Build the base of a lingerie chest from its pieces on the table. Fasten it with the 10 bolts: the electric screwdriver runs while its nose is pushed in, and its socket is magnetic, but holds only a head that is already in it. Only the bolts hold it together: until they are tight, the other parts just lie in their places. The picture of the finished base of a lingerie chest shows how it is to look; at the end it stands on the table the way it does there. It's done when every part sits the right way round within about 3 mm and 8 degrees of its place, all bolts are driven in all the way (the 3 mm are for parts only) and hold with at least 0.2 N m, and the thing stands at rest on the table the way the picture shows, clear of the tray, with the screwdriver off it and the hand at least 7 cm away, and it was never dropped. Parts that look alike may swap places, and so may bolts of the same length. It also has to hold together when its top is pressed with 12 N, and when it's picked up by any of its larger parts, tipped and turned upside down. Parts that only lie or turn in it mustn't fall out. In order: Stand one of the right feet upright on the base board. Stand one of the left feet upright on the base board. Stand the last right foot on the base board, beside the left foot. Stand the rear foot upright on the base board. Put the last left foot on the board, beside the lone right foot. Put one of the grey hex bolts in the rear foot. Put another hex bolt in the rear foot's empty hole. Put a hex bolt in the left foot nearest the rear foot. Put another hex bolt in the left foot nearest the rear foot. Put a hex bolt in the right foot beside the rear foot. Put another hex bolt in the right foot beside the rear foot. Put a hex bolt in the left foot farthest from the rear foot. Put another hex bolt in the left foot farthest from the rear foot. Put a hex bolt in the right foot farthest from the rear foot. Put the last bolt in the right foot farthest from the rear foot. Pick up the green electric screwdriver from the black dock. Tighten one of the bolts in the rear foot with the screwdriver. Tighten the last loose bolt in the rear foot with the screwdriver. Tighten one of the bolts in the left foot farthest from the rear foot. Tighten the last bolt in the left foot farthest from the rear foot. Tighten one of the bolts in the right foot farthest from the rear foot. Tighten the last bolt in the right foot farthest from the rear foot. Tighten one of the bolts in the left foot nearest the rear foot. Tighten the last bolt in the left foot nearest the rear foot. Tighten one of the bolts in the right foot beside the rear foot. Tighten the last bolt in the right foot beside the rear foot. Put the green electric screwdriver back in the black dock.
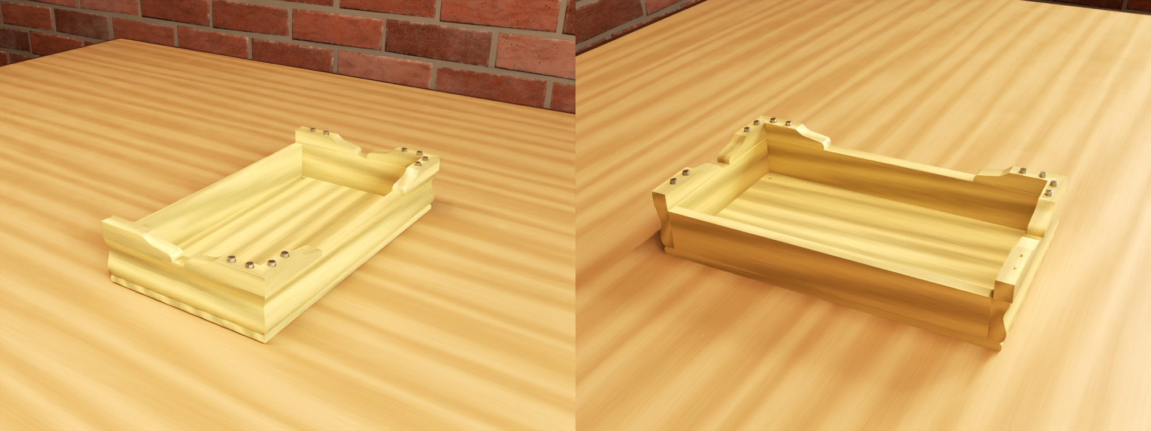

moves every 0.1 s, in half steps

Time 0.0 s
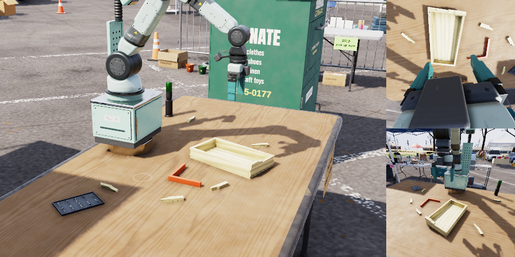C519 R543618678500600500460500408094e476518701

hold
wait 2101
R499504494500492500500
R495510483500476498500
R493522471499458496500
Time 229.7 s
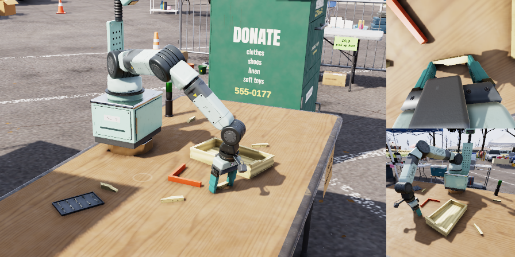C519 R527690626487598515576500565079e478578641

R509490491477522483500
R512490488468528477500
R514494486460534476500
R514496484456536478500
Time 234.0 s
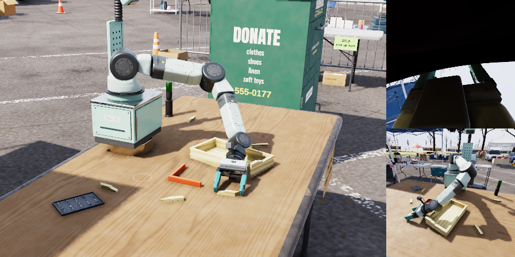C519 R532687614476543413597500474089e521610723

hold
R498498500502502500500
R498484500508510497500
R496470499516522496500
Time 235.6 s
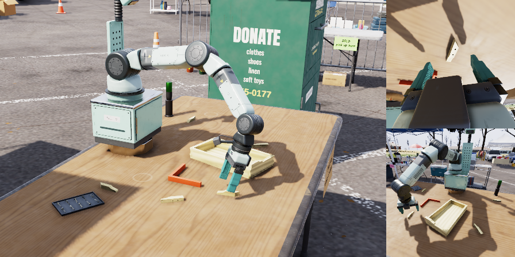C519 R531682616472596496514500401094e509578672

R506508499504550463500
R505508495500550464500
R507510495497544470500
R505514495496534476500
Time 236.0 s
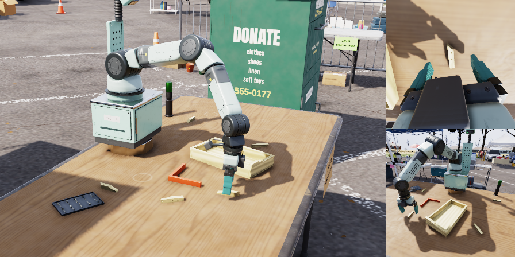C519 R533684616495600501480500402094e503572667

R502510498498518486500
R500502498499506494500
hold
hold
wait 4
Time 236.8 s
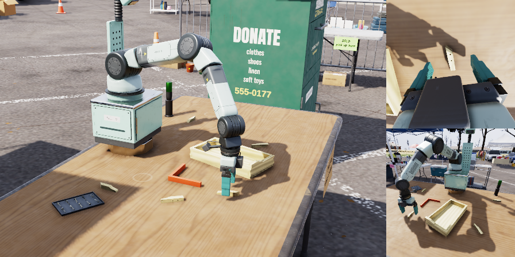C519 R533685615500600500474500403094e502570666

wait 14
R500502500500500500460
R500506498500502500460
R500510498500502500460
R500512498500502500460
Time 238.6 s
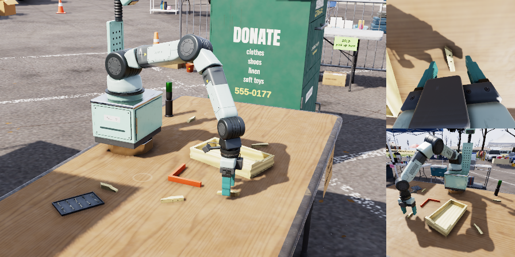C519 R533687615500600500473500404063e502571665

R500512498500502500460
R498512498500502500472
R500512500
R500512500
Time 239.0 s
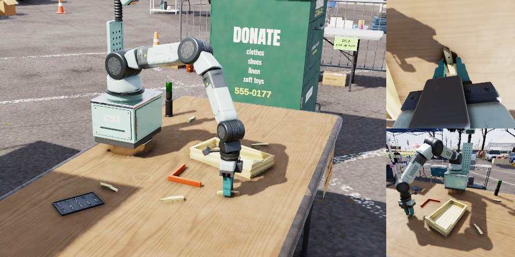C519 R533689615500600500472500404028e502573665

R500510500
R500510500
R502510500
R500510500
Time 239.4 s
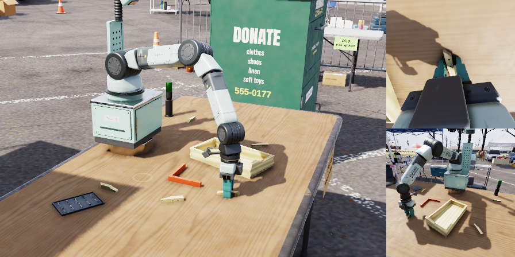C519 R533691615500600500472500404027e502575664

R500500500
hold
hold
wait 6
R500500500500500500472
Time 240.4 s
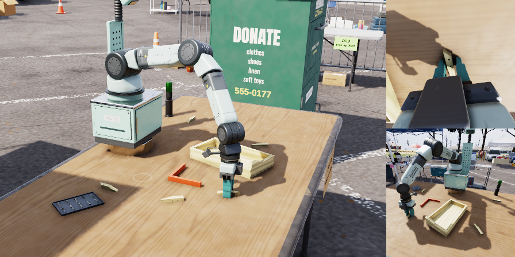C519 R533691615500600500472500404028e502575664

hold
hold
hold
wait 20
R500498502
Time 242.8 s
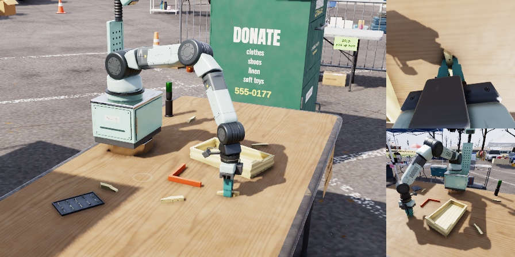C519 R533691615500600500472500404013e502575664

R505476507500502500500
R510450515500504500500
R521434533500506500500
R532432554500510500500
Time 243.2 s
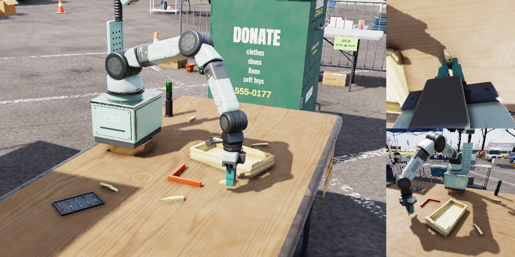C519 R536680620501600500469500405013e503567669

R543442570500512502500
R548456578500514502500
R551466581500514500500
R552474589502514500500
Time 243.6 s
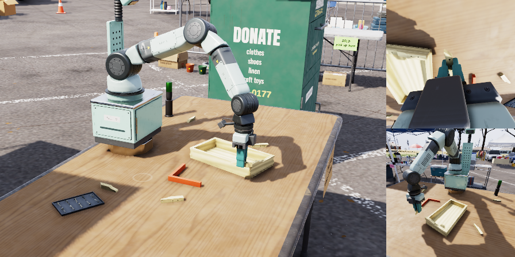C519 R547671637500600500459500409013e507559683

R549482586502516500500
R554484589500516500500e521498572
R559488592500516500500
R558494590500516500500
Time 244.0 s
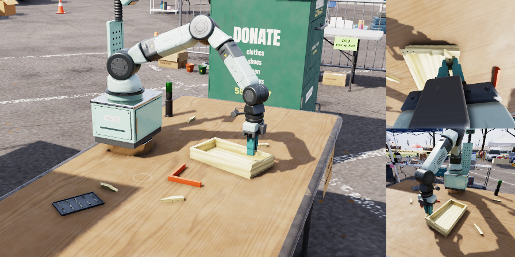C519 R559668657500600500448500415013e511558697

R554498587500516500500
R554502591500514500500
R553510585500514500500
R555518581500516500500
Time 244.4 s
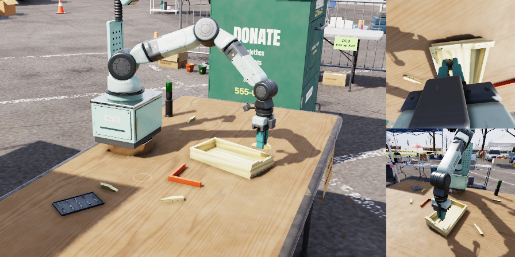C519 R571669675499600500438500421013e515561710

R544528566502512500500
R531534546502508498500
R516524524
R505508509500502500500
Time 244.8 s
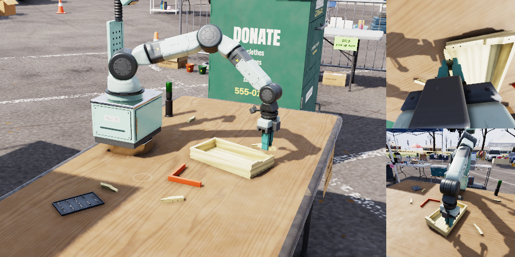C519 R577674684500600501434500425013e518569715

hold
hold
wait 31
R500502500
R500506500
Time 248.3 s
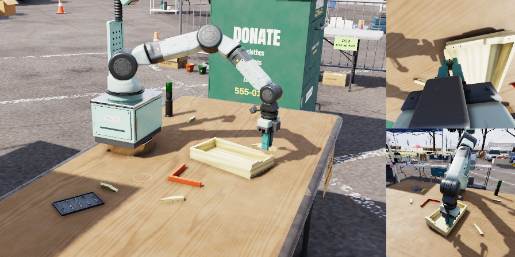C519 R577674684500600501434500425013e518569715

R500508502498500498500
R500510502
R502512502
R500512500
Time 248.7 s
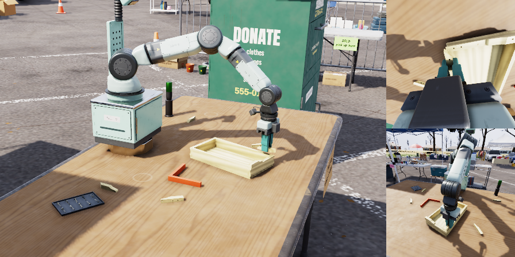C519 R577677684500600500434500425013e518570716

R500510500
R500506500
R500504500
R500504500
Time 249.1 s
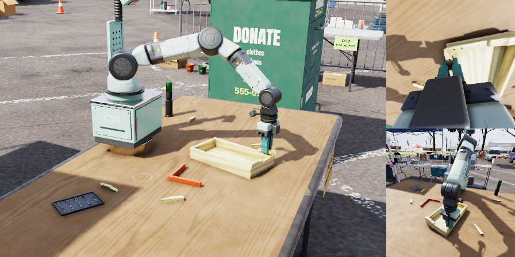C519 R577678684500600500434500425013e519571715

R500504500
R500504500
R500504500
R500504500
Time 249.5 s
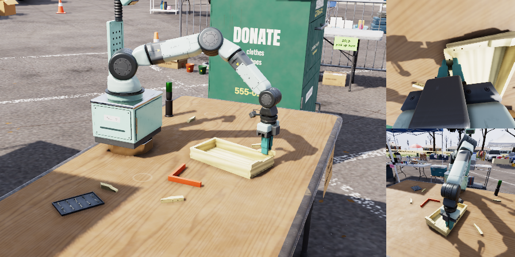C519 R577679684500600500434500425013e519572715

R500504500
hold
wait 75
R500502500500500500515
R500502500500500500510
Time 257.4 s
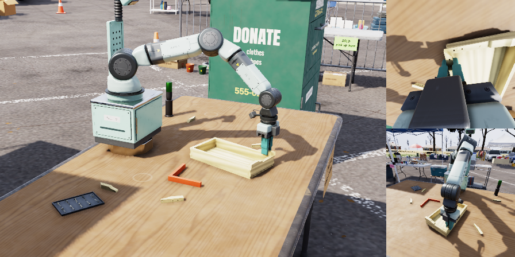C519 R577679684500600500434500425013e519572715

hold
hold
R502498500
R500490500
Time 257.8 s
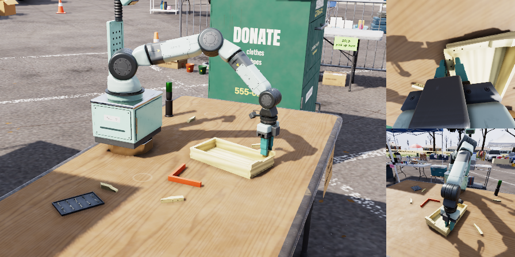C519 R577680684500600500434500425023e519572715

R500482500e497490507
R500474500
R498468502
R498462514500506498500
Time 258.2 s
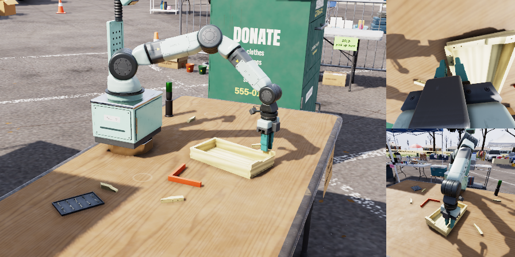C519 R577674684500600500434500425023e518569717

R499464535497516496500
R501472562495526495500
R501482585493536493540
R502496593489540494540
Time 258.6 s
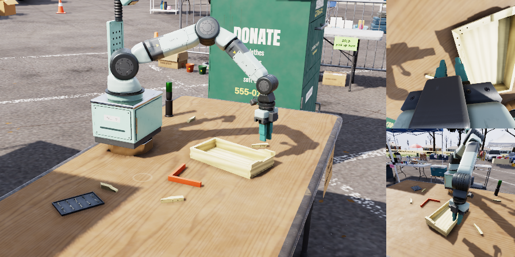C519 R577668697504600496421500438024e515562728

R501510599489540494540
R501520597489538496540e483530600
R500526593489538496540
R500536593491538495527
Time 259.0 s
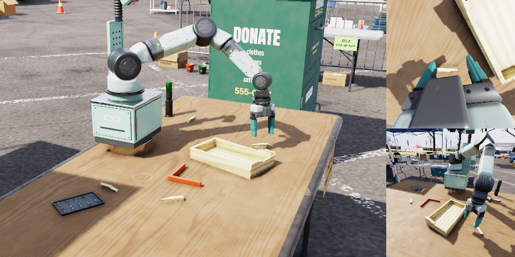C519 R578672718505599486407499464082e511568750

R501544583491534495500
R499552561491526497500
R498550537496516499500
R498532516
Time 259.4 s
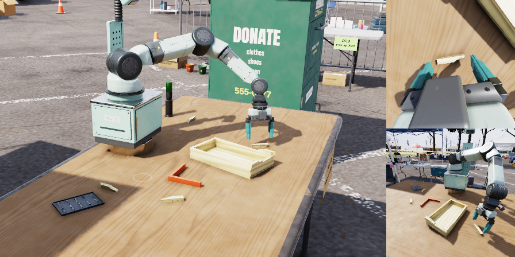C519 R577682731503598480401500483094e510580761

hold
R502500500500500500500
hold
R500500498
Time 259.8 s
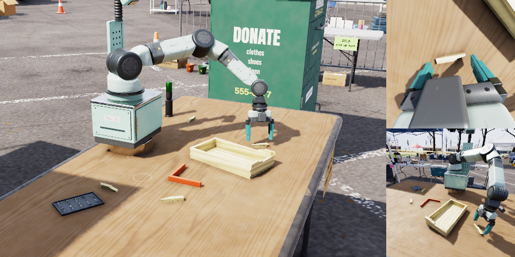C519 R578684732503598480401500484094e510581761

hold
hold
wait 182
R500502500
R500506500
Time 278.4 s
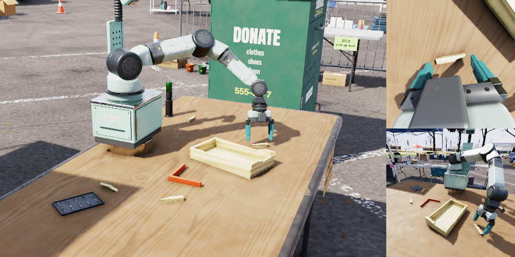C519 R578684732503598480401500484094e510581761

R498510500
R498512500
R500512500
R500510500
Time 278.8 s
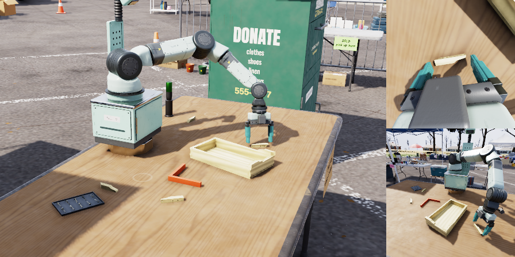C519 R577686732503598480401500484094e510582761

R500510500
R500512502
R500510502
R500510502
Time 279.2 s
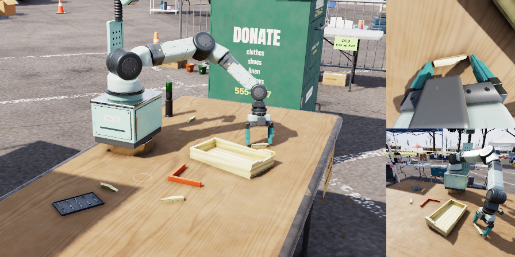C519 R577689732503598480401500484094e510584761

R500508500
R500506500
R500504500
hold
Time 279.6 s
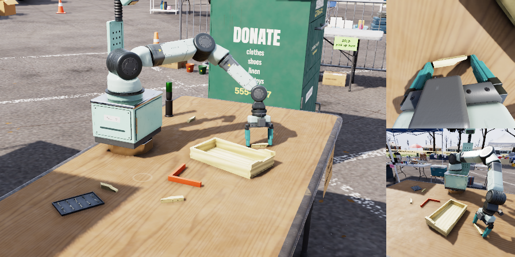C519 R577690732503598480401500484094e511585760

hold
R500500502500500500460
R500500502500500500460
R500500500500500500460
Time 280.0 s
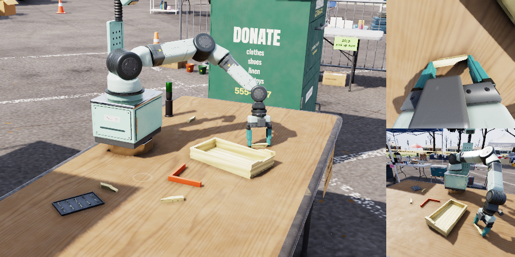C519 R577690732503598480401500484079e511585760

R500500500500500500490
R500500500500500500490
R500500500500500500490
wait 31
R494488503509498503500
R487474508519494505500
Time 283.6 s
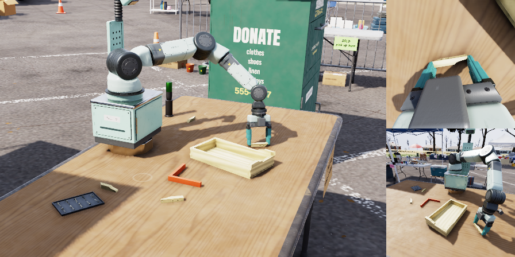C519 R576688733502599484402500483078e511583759

R478472514533492507500e511440454
R467476519546488511500
R461482524553486514500
R460486528555486516500
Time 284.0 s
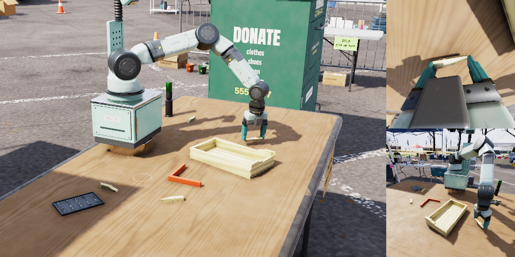C519 R569683738495598517404499474078e514571746

R458490527555486518500
R457492525555486518500
R459494522556486520500
R459494520554486522500
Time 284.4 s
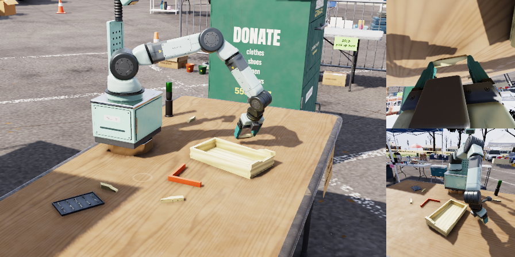C519 R562682742481585549406500465078e519572727

R455498521554486522500
R452502519552486524500
R458508515548486523500e511586456
R468514513540488520500
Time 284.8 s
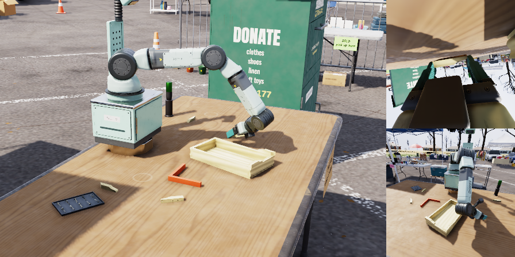C519 R552682747463556574411500455078e522587714

R477516510526492514500
R488516502513496508500
R496512501505500503500
hold
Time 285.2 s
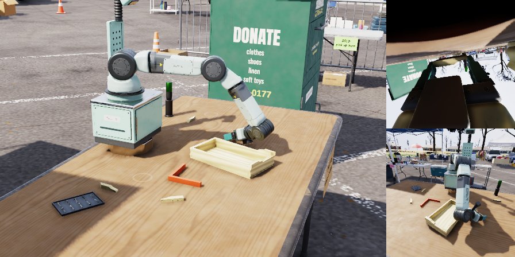C519 R549685748457543579412500452078e522598711

R500502500500500500500
R500500500
hold
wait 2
R500502500
